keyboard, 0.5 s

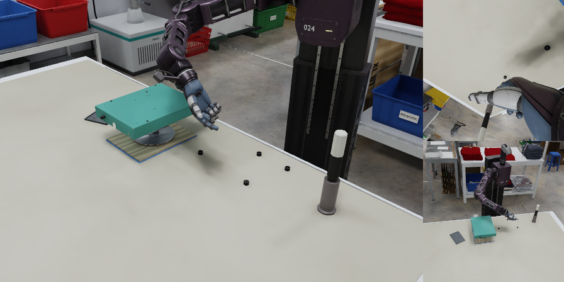R 10 487 946, 67 -1 -75, 9 99 7, 17, tips 55 31 98, 15 79 105, 4 43 73, -10 41 72, -24 40 64. Base. Camera 705, 0 51 86, 100 -1 0

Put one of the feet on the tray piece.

> z44 thumb -17 -15 -1 index 0 3 -1 middle 0 -1 -4 ring 0 -2 -7 little 4 -3 -8
